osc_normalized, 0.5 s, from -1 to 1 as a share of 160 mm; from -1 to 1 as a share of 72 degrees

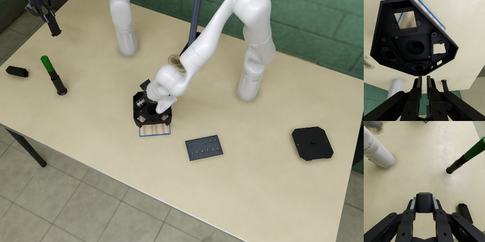R 247 -597 1026, 9 41 -91, 98 -22 0, 29. L 416 -13 952, -17 -50 -85, 94 -34 1, 10. Camera 1017 433 1987, -47 -22 -85, -43 90 1

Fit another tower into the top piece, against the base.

[0.150, 0.605, 0.247, 0.082, -0.080, 0.183, 0.99, 0.224, 0.077, 0.174, -0.352, 0.064, -0.041, 0.77]
